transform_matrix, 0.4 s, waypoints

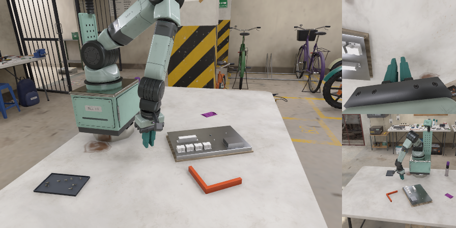R 253 -193 838, -16 13 -98, -67 -74 1, 12. Camera 550 -932 1271, -25 89 -37, 97 26 -2
matrix: 0.726 -0.668 -0.162 0.253 -0.655 -0.744 0.134 -0.193 -0.210 0.009 -0.978 0.838; gripper: 0.012

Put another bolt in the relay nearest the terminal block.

matrix: 0.781 -0.421 -0.461 0.131 -0.368 -0.907 0.205 -0.277 -0.505 0.010 -0.863 0.843
